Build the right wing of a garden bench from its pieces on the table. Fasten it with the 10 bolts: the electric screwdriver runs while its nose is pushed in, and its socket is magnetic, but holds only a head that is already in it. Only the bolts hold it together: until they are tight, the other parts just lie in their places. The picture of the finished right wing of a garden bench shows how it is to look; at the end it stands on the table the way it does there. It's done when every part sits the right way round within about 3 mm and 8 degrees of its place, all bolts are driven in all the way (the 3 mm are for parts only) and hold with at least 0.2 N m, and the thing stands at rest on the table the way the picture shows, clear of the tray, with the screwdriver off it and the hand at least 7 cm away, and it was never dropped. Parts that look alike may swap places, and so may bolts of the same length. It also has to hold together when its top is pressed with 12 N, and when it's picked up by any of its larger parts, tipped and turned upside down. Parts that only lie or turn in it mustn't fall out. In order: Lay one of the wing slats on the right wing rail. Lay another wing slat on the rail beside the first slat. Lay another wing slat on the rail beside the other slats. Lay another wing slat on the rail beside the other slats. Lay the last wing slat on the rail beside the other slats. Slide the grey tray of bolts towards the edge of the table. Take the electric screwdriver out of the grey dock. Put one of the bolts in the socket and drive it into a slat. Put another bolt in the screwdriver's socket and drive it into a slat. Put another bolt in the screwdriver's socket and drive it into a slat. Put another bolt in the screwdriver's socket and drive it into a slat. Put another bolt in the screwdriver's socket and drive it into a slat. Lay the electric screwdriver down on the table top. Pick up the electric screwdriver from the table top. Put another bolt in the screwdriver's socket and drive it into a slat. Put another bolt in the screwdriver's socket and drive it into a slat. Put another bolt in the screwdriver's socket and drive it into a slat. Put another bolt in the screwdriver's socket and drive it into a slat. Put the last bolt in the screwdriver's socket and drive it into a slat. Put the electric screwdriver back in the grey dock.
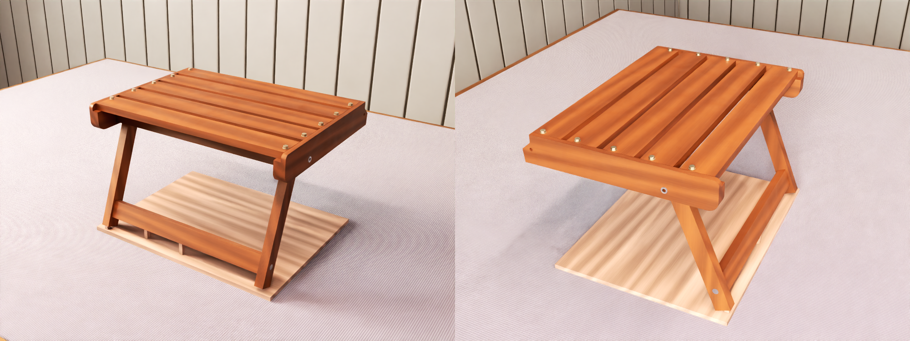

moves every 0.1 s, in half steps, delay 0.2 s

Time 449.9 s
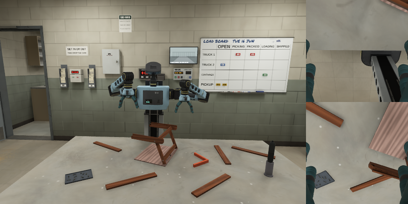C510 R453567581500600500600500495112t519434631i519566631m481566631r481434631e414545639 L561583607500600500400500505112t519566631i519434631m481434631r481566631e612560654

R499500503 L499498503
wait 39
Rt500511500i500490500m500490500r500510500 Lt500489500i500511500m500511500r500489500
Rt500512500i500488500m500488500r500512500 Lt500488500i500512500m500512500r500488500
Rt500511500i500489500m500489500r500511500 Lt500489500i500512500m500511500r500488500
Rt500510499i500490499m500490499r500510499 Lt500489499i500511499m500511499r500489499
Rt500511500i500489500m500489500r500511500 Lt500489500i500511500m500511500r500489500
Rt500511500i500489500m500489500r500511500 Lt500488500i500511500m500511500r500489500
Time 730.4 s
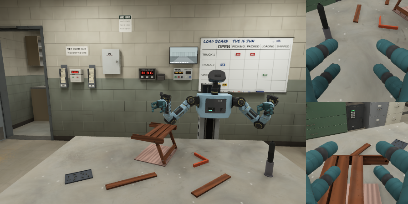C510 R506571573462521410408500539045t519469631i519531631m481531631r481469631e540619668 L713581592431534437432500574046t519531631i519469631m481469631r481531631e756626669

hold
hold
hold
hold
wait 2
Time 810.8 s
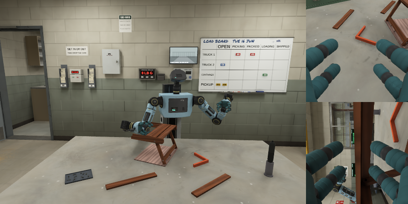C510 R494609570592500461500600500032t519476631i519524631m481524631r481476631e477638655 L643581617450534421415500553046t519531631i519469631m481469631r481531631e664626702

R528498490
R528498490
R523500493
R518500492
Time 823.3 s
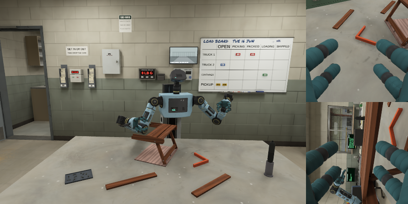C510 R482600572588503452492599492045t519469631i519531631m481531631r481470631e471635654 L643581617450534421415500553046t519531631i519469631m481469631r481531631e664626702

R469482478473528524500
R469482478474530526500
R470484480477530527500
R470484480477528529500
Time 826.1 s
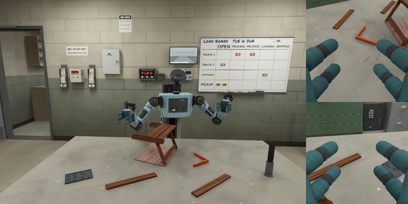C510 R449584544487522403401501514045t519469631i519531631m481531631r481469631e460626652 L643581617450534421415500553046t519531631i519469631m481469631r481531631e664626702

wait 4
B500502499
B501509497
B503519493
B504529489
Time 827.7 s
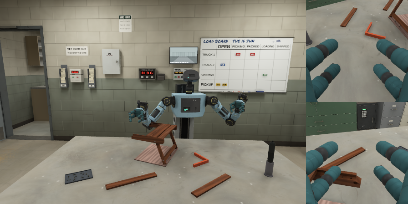C510 R470584557477521405403501523045t519469631i519531631m481531631r481469631e492626663 L670581609442534426421500561046t519531631i519469631m481469631r481531631e700626692

B510565475
B510562476
B509557478
B508551480
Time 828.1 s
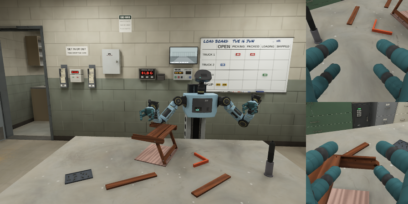C510 R490584566469521407405500532045t519469631i519531631m481531631r481469631e523626670 L694581601436534431427500568046t519531631i519469631m481469631r481531631e734626680

B507544483
B505536486
B503527490
B502517493
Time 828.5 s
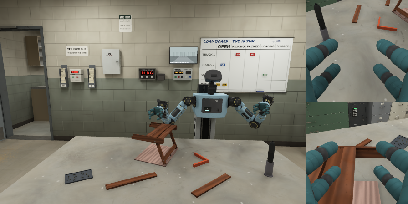C510 R502584571464521409407500537045t519469631i519531631m481531631r481469631e538626672 L708581595432534435431500572046t519531631i519469631m481469631r481531631e749626673

B501507497
hold
hold
hold
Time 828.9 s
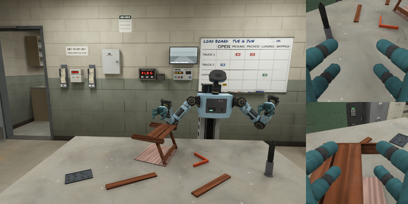C510 R507584573462521410408500539045t519469631i519531631m481531631r481469631e545626674 L714581592431534436432500574046t519531631i519469631m481469631r481531631e756626669

hold
hold
hold
hold
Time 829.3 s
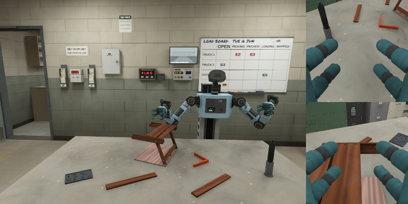C510 R507584573462521410408500539045t519469631i519531631m481531631r481469631e545626674 L713581592431534436432500573046t519531631i519469631m481469631r481531631e756626669

hold
hold
hold
hold
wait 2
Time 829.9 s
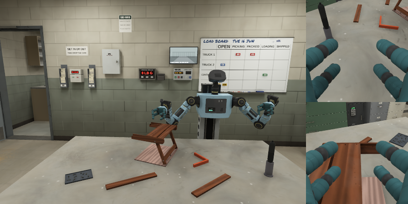C510 R507584573462521410408500539045t519469631i519531631m481531631r481469631e545626674 L713581592431534436432500573046t519531631i519469631m481469631r481531631e756626669

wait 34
R502506506
R505514507
R506522510
R507528512
R507528512498502501500
R508526510
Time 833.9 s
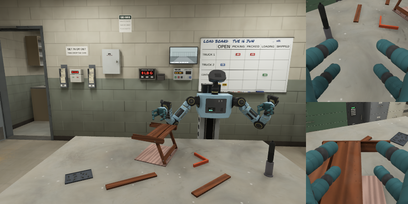C510 R507587574462521410408500539045t519469631i519531631m481531631r481469631e547629676 L713581592431534436432500573046t519531631i519469631m481469631r481531631e756626669

R505516507
hold
hold
hold
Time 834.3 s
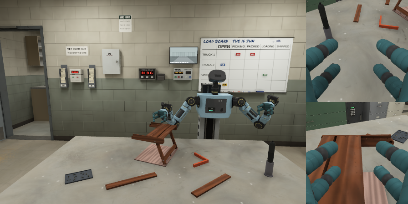C510 R508591575461521410408500540045t519469631i519531631m481531631r481469631e549631678 L713581592431534436432500573046t519531631i519469631m481469631r481531631e756626669

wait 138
Rt500501500i500499500m500499500r500501500
R503498503498498496500t500500501r500500501
R509498505497496493500r500501500
R514496507496490486500t500504499i500494499m500494499r500506499
R520494511493486479500t500509498i500488498m500487498r500513497
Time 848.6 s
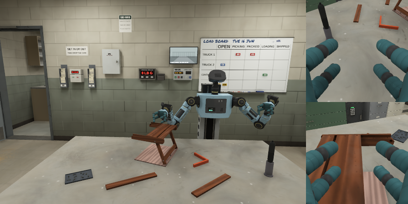C510 R509591575462521410408502539045t519470631i519531631m481531631r481470631e549631678 L713581592431534436432500573046t519531631i519469631m481469631r481531631e756626669

R525494513491482473500t500514497i500479495m500479495r500521495
R530494516489480468500t500513497i500481495m500481495r500519495
R532494515489476463500t500497502i500504502m500505502r500495502
R535492516488476462500t500494502m500511503r500489503
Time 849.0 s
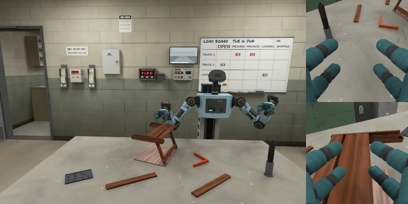C510 R512590576472521406406515531021t519480629i519517628m481517629r481483628e550632678 L713581592431534436432500573046t519531631i519469631m481469631r481531631e756626669

R535492516490476461500i500512504r500487504
R535494516491476463500
R535494516495474461500e504502498
R533494517495474461500
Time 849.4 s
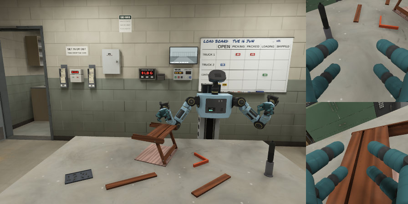C510 R518589579490519402409537517030t519476631i519523631m481523630r481477631e553634678 L713581592431534436432500573046t519531631i519469631m481469631r481531631e756626669

R535492516497474462500
R535492516499474461500
R534492514501474461500
R534494514501474461500
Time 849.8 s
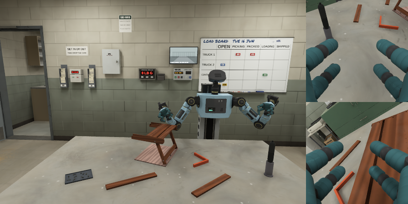C510 R524589581507517402417555504032t519476631i519524631m481524631r481476631e553634677 L713581592431534436432500573046t519531631i519469631m481469631r481531631e756626669

R535494516502474462500
R535494516504474464500
R535492516507472465500
R535492516509472464500
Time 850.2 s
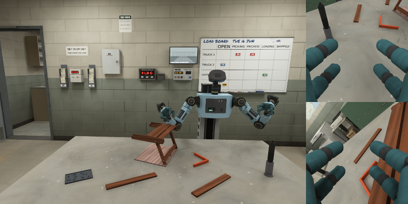C510 R531588584527514405434575492032t519476631i519524631m481524631r481476631e554634675 L713581592431534436432500573046t519531631i519469631m481469631r481531631e756626669

R535494516511472463500
R535494516511472463500
R534494514511472465500
R534492514514472466500
